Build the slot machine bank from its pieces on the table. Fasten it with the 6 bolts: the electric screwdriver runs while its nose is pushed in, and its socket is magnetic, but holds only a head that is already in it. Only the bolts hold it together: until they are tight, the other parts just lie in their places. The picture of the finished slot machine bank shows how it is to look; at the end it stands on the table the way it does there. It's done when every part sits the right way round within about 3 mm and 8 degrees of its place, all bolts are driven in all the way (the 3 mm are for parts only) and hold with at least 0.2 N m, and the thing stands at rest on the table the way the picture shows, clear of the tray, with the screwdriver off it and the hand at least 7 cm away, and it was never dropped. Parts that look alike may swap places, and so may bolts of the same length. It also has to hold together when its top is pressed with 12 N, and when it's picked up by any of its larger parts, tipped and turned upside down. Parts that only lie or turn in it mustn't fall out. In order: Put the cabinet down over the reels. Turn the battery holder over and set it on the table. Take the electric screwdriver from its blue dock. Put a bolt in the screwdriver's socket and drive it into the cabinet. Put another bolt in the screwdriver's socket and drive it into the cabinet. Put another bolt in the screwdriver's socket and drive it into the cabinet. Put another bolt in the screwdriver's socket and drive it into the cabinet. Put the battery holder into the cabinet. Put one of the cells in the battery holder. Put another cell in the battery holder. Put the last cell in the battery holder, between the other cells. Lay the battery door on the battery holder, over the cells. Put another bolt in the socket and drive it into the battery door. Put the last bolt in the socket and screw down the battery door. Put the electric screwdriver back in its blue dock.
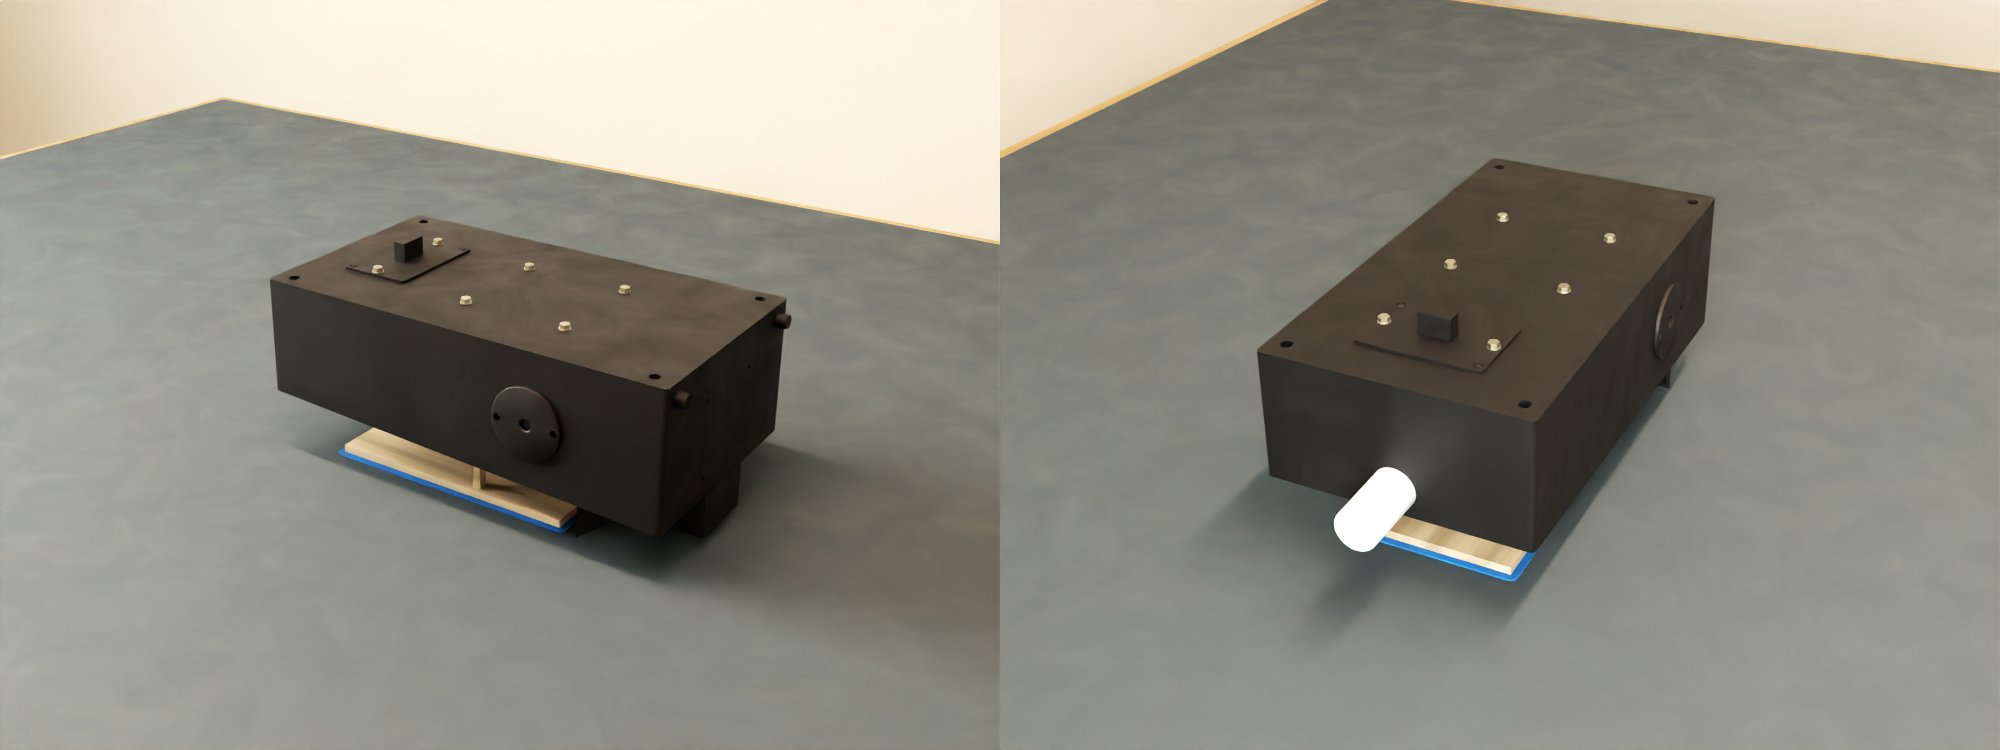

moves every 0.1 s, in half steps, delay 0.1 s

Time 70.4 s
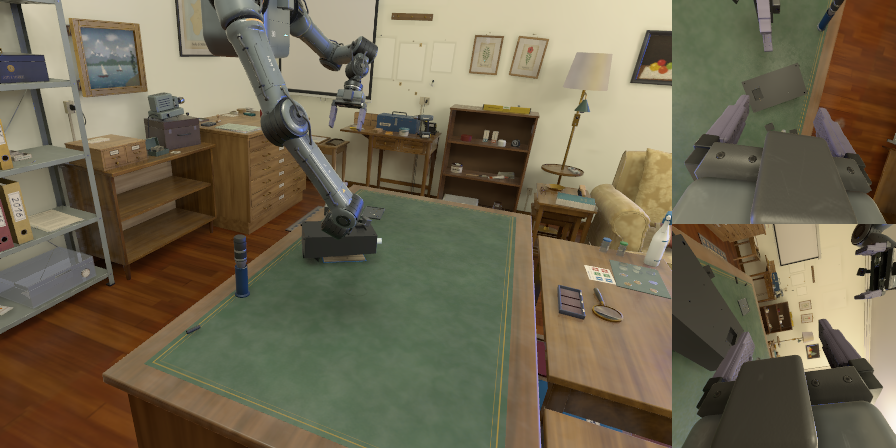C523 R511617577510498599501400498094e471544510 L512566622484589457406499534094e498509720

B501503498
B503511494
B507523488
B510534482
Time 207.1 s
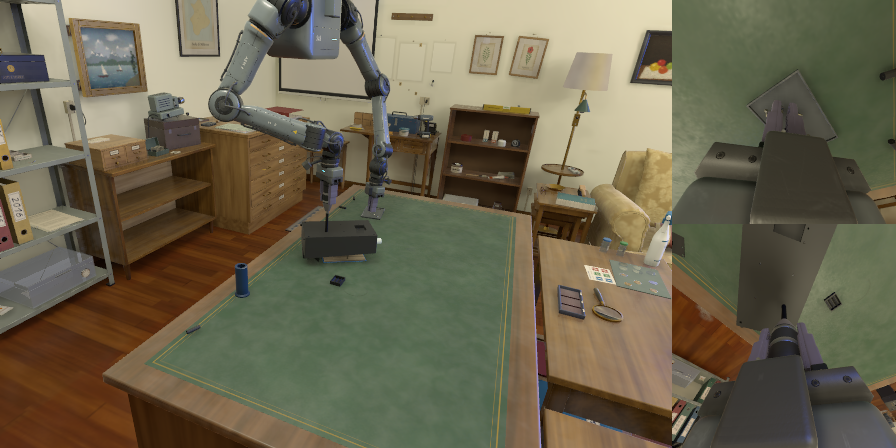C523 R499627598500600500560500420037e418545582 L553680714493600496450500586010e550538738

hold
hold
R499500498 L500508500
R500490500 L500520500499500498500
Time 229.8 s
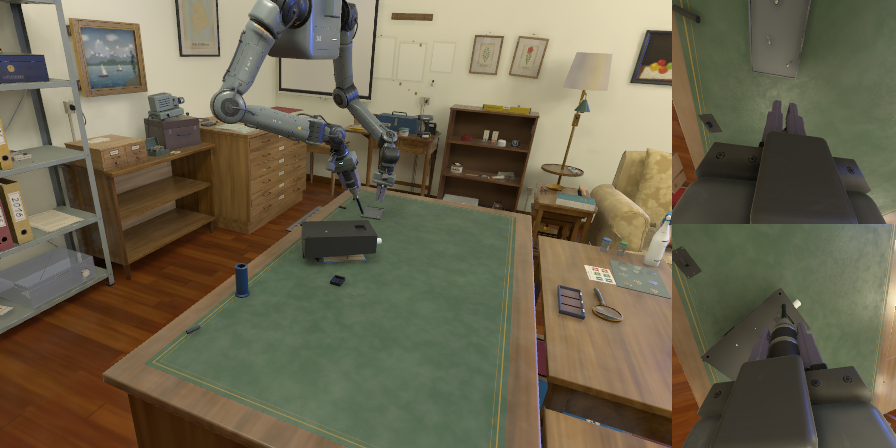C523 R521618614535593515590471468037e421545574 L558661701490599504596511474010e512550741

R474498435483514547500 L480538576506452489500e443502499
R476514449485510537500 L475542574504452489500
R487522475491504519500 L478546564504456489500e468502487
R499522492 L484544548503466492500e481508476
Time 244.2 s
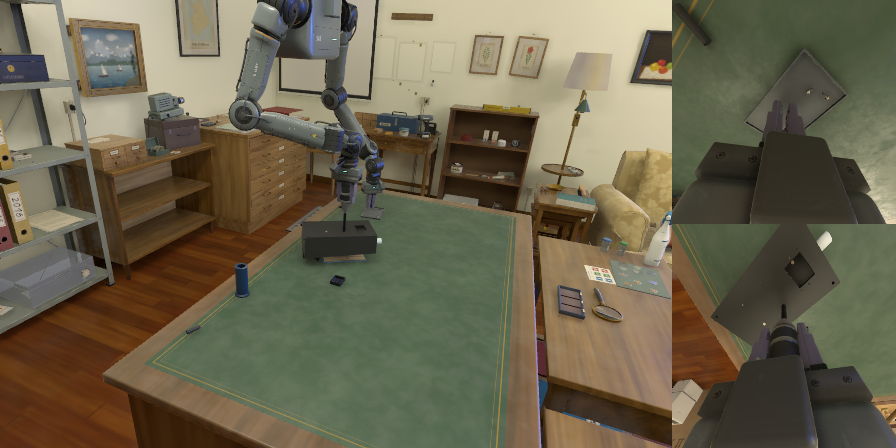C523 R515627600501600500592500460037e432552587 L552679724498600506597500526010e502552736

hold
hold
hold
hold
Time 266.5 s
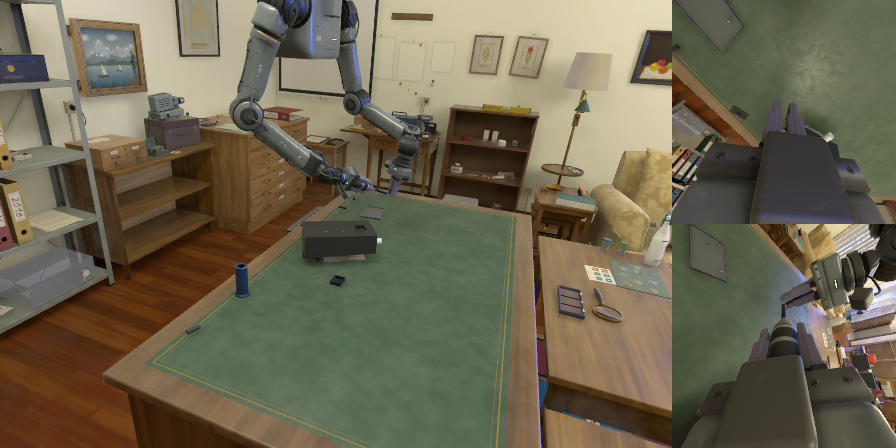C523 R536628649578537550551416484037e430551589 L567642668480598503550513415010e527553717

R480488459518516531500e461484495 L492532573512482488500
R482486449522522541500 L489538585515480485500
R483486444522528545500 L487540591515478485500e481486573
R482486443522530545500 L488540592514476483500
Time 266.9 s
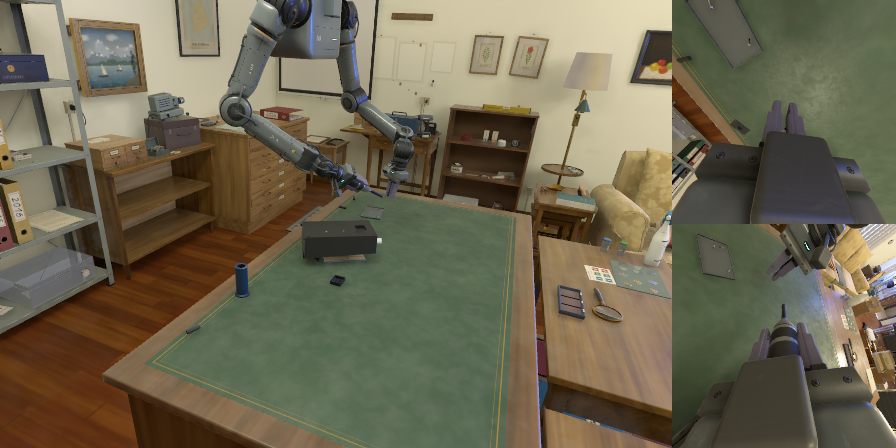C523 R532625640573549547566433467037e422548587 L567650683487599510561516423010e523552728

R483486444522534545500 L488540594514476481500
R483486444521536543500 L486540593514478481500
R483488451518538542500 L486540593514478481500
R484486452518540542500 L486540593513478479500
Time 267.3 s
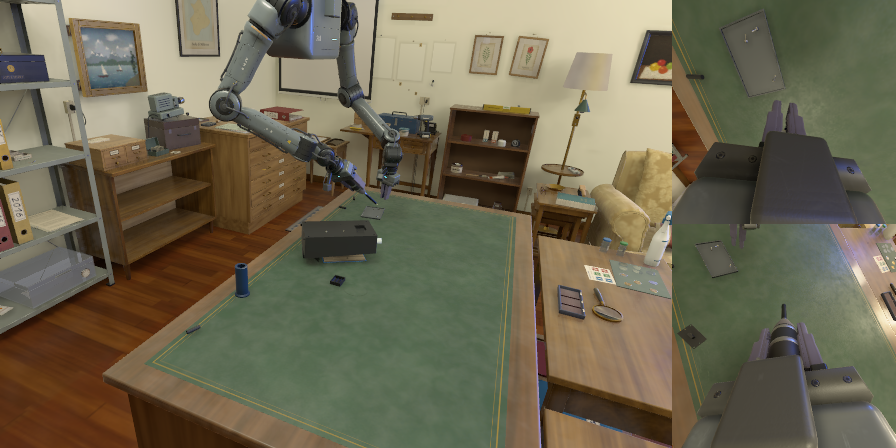C523 R527622627564567539573466440037e415545588 L564659704498598520576514437010e519548742

R482486458517544540500 L486538595511478480500e493484535
R483488461515544539500e493498535 L486538593511478480500
R484490468514546538500 L488542588510478478500
R485488470511548536500 L488546577509482481500
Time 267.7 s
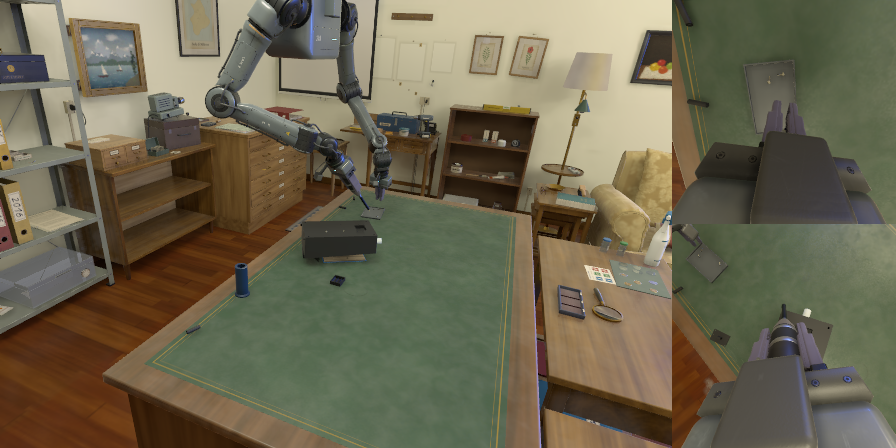C523 R523619618551581530555496417037e413544593 L562668725508595529588507453010e518545749

R483488477511548535500 L491542550505488487500
R488490481509550531500 L497532519
R488490488507552532500 L499522503
R486490493506552530500 L497514499
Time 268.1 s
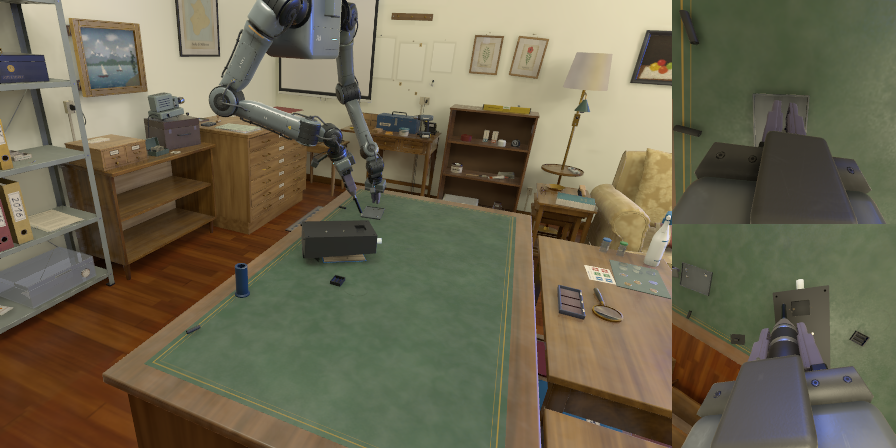C523 R520616612537591520519514403037e414544603 L560677737515593534592500462010e517547746

R487492499506552528500 L500506500
R486490504503554527500 L499504498
R491490508500556526500
R490492511498556525500
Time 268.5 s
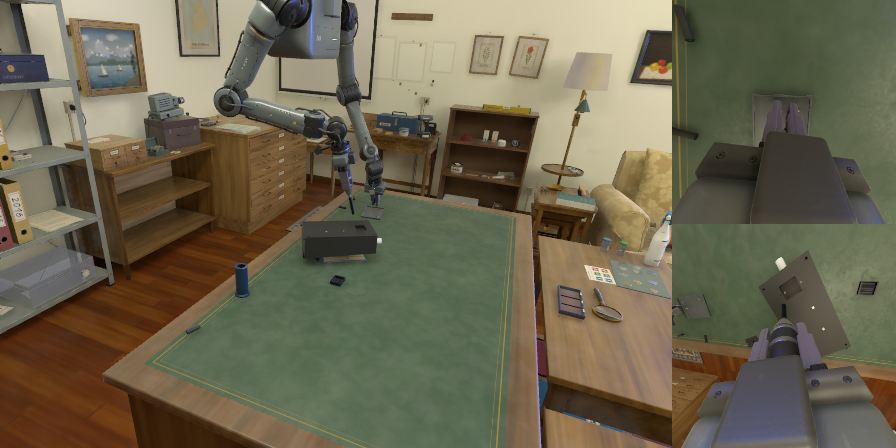C523 R517614611522597512475517405037e416545607 L560679737515593534592500461010e517548744

R488492514497554523500
R487494516496554521500
R489504516495550518500
R493520514494544516500
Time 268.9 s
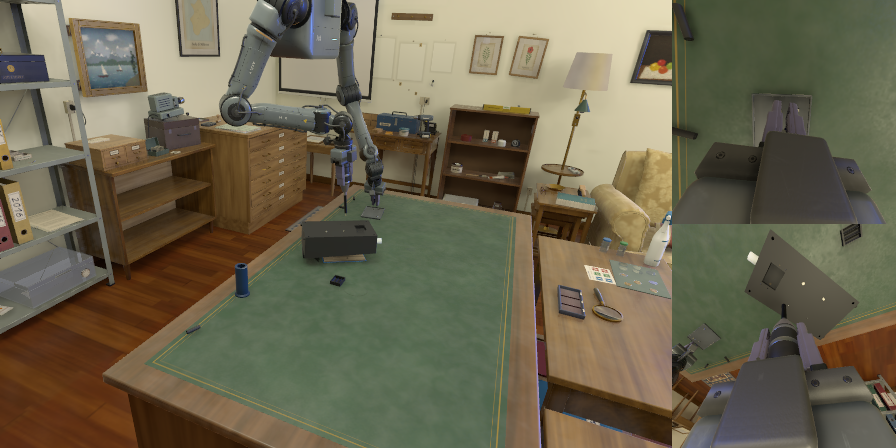C523 R515613614507600503435507424037e424549588 L560679736515593534592500461010e517548744

R496528511498528510500
R498526505
R498520501500502500500
R500512500 L500500500
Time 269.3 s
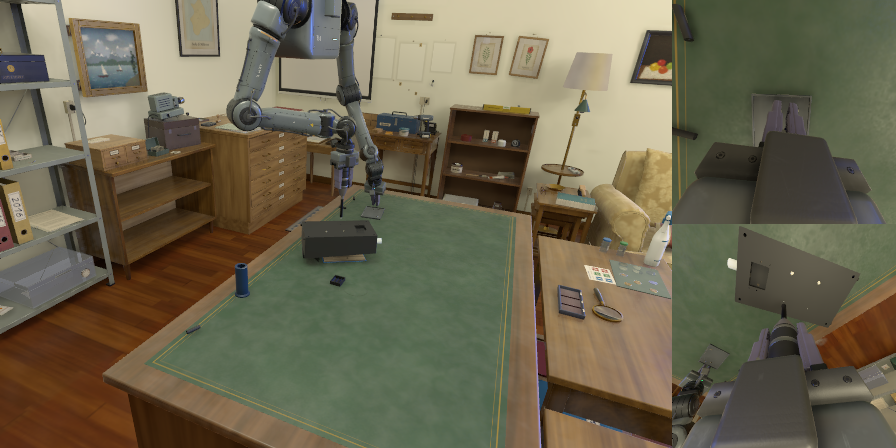C523 R514619616500600500420500440037e430551586 L560679737515593534592500461010e517548744

R502506499
hold
hold
R502498499
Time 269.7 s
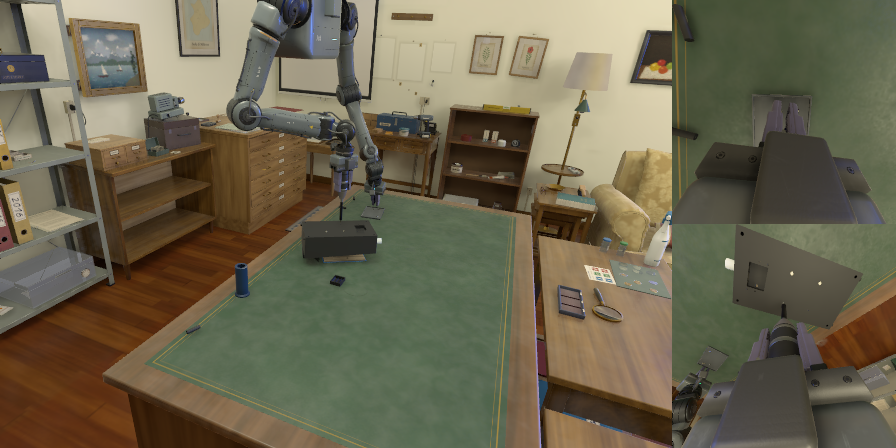C523 R514621616500600499420500441037e430551587 L560679737515593534592500461010e517548744

hold
hold
R500498500
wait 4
R500500500
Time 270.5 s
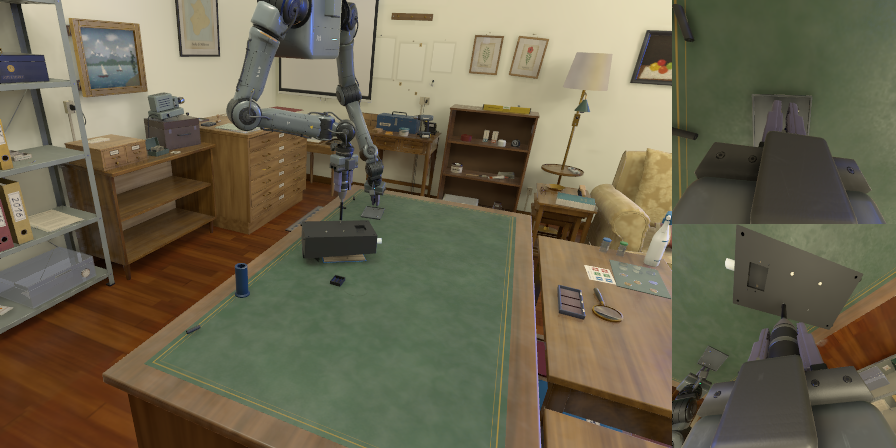C523 R514621616500600499420500441037e430551587 L560679737515593534592500461010e517548744

R502506499
R503510501
R501506502
R500504500
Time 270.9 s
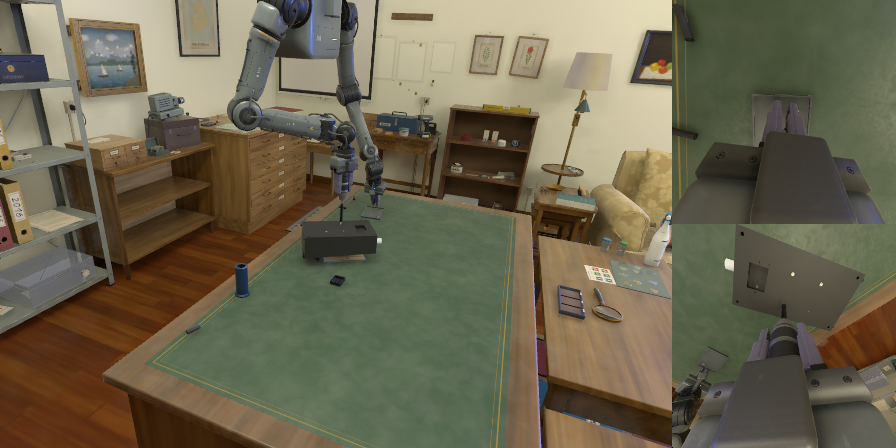C523 R514623616500600499420500441037e430551588 L560679737515593534592500461010e517548744

R502504499
R500502500
hold
hold
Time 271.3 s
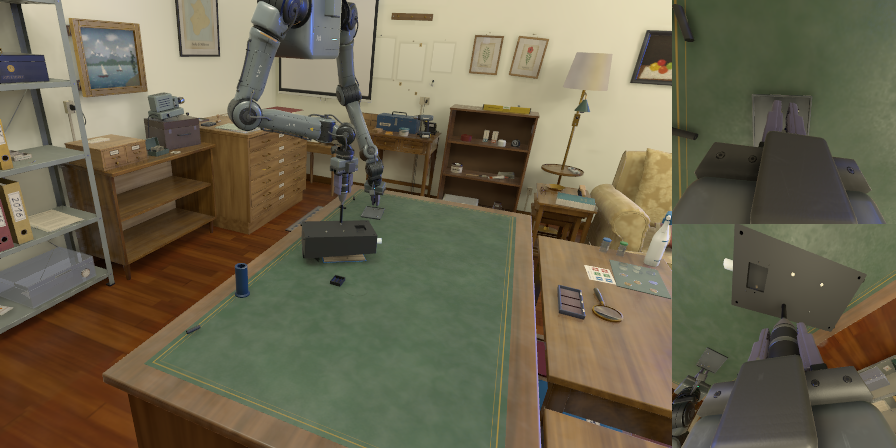C523 R514624616500600499420500440037e430551589 L560679737515593534592500461010e517548744

hold
hold
R502500499
R502504499
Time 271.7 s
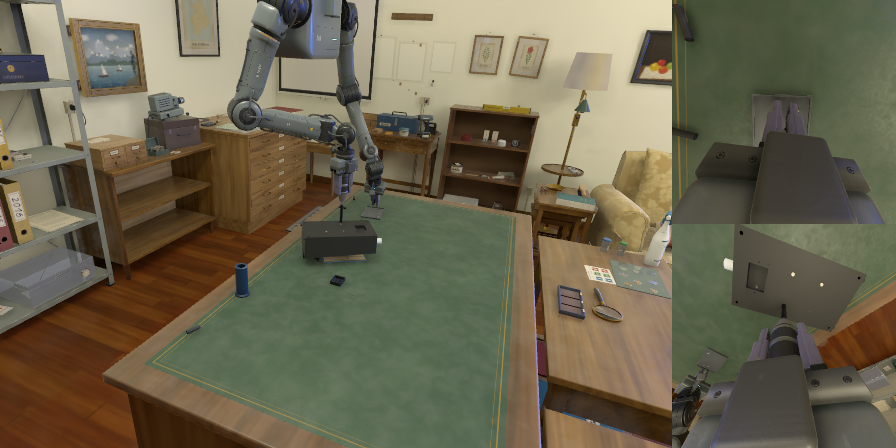C523 R514624616500600500420500441037e430551589 L560679737515593534592500461010e517548744

R502504499
R500506500
R499506498
R499508498
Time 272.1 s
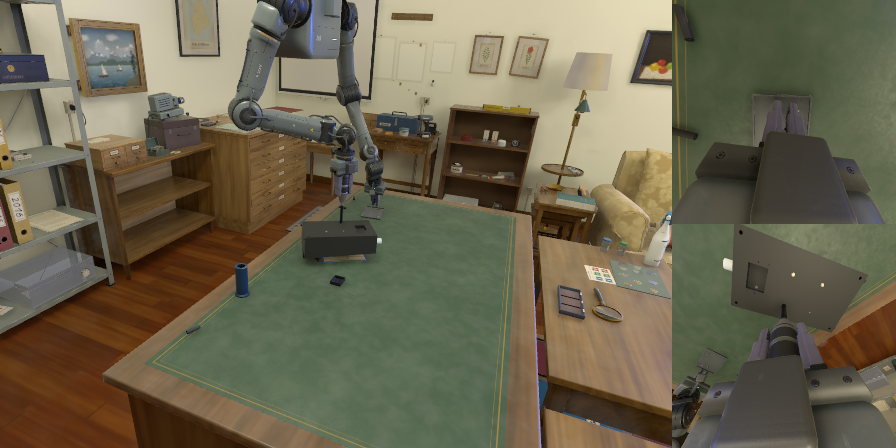C523 R514625616500600500420500440037e430551590 L560679737515593534592500461010e517548744

R500508500
hold
R500506500
hold
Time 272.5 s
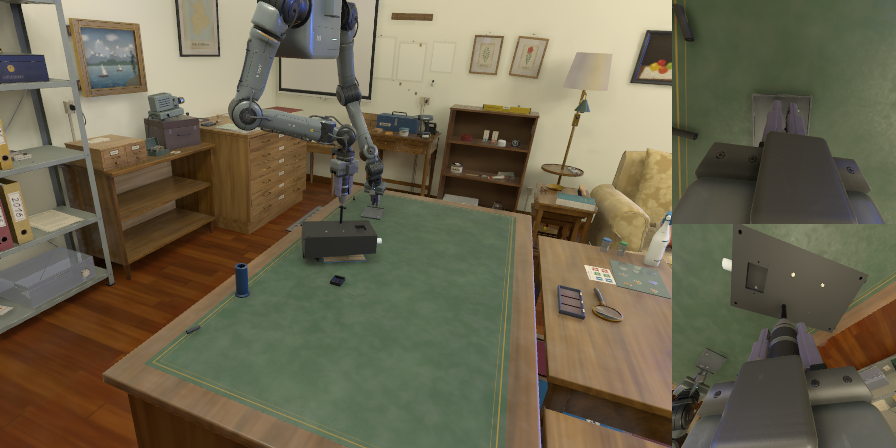C523 R514625616499600500420499440037e430551590 L560679737515593534592500461010e517548744

R499508498
hold
hold
R500508500
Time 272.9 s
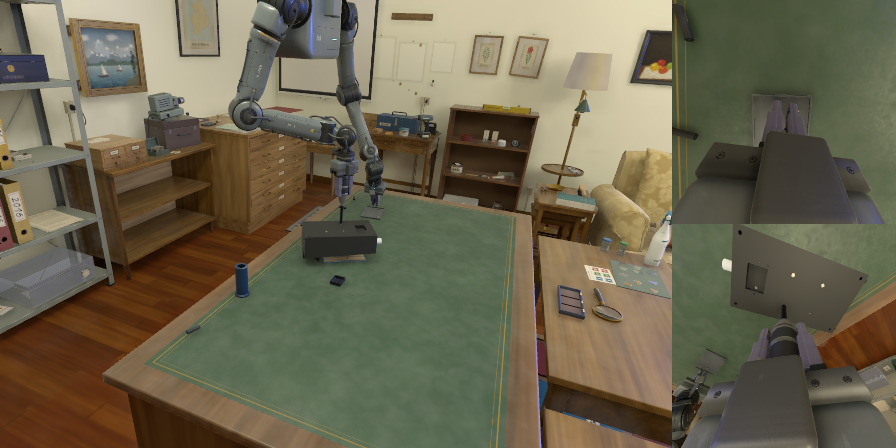C523 R514626616499600499420499440037e431552590 L560679737515593534592500461010e517548744

R500508500
hold
R499508498
hold
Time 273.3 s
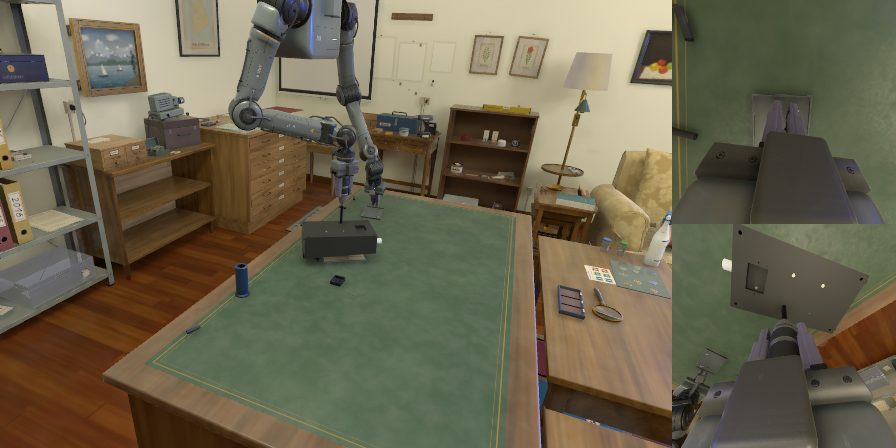C523 R514626616500600500420500441037e430552591 L560679736515593534592500461010e517548744

R500508500
R500508500
R500512500
hold
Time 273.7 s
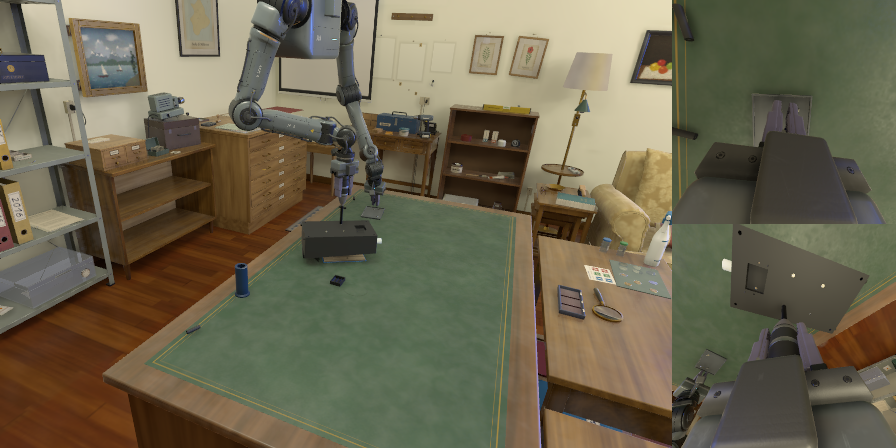C523 R514626616499600499420499440037e431552591 L560679736515593534592500461010e517548744

R498510501
R498510501
hold
hold
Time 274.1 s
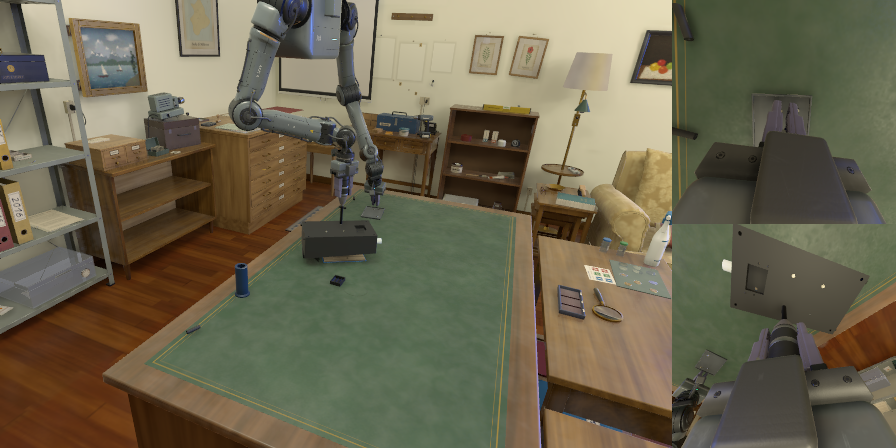C523 R514626616500600499420499440037e430552590 L560679736515593534592500461010e517548744

hold
hold
hold
hold
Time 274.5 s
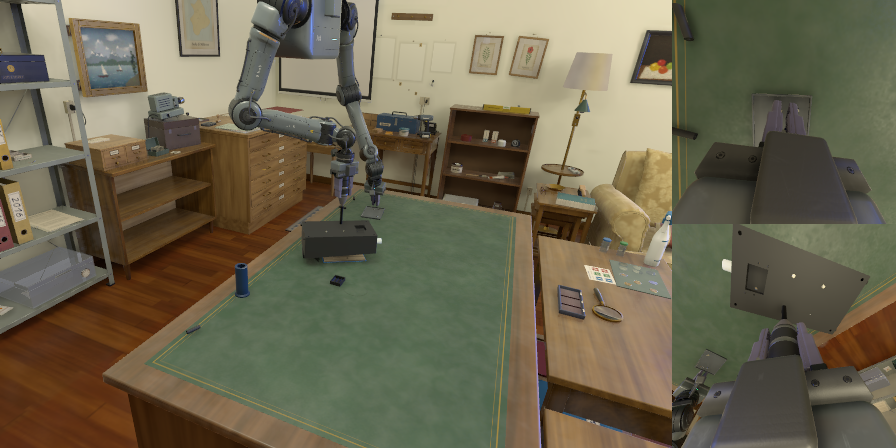C523 R514626616500600499420499441037e430551591 L560679736515593534592500461010e517548744

hold
hold
hold
hold
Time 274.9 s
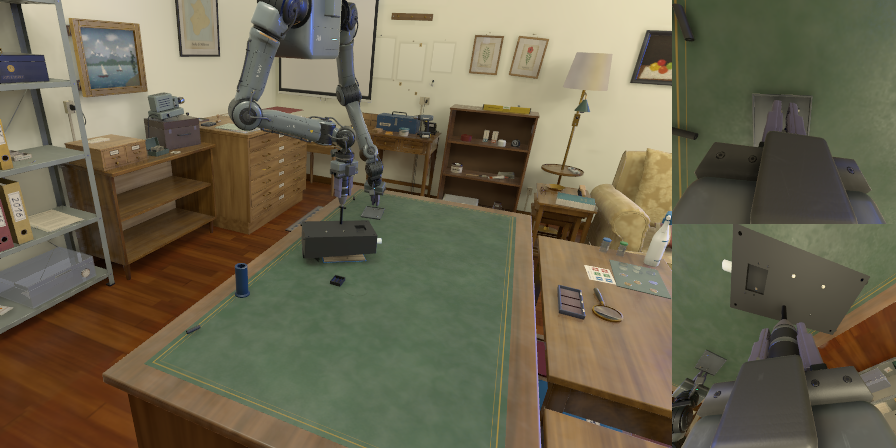C523 R514627616500600499420500440037e430551590 L560679737515593534592500461010e517548744

hold
R498508501
hold
hold
